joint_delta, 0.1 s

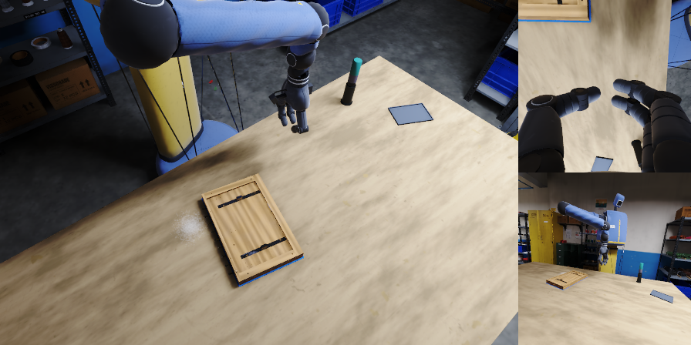R joints 91 47 -111 119 -72 -10 20, 618 -253 156, 0 0 -100, -76 65 0, 18, tips 0 -18 164, 15 23 170, -15 23 170. Torso joints 818. Base. Camera 880 -996 954, -27 53 -80, 89 46 1

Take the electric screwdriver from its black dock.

R486448514482496499531499t500500499i500500499m500500499 T518 B500500500
